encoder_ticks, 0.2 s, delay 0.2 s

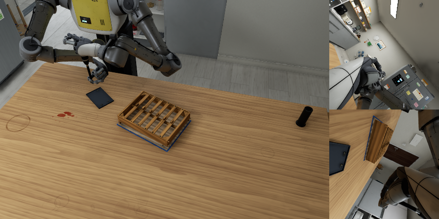R joints 74 11 -105 117 -18 -103 29, 500 141 927, 94 -25 -21, 26 96 3, 0, tips 19 45 123, 20 56 124, 7 49 68, -11 47 60. L joints 27 44 -4 127 131 -49 50, 453 91 1169, -64 -75 16, -77 63 -10, 0, tips 25 -82 120, 25 -85 102, 5 -35 63, -13 -33 58. Torso joints 668. Base. Camera 1395 764 1816, -66 -18 -73, -25 97 -1
2885,2170,851,3380,1847,881,2379,0,19,45,123,20,56,124,7,49,68,-11,47,60,2360,2552,2001,3498,3542,1488,2616,0,25,-82,120,25,-85,102,5,-35,63,-13,-33,58,668,0,0,2048

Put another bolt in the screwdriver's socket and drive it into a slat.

2881,2132,879,3359,1881,809,2375,0,20,52,120,21,51,121,7,48,68,-11,47,60,2362,2555,2002,3498,3542,1487,2617,0,28,-95,110,25,-79,101,5,-39,60,-12,-35,55,667,0,0,2048
